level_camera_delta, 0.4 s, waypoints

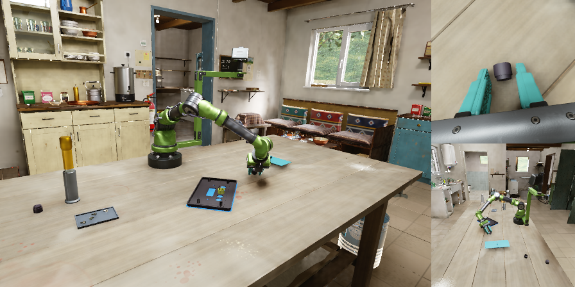R 196 418 1111, 0 75 66, 100 0 0, 37. Camera 438, 1 25 97, 100 -3 0

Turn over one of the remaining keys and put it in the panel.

R500492504453499500500
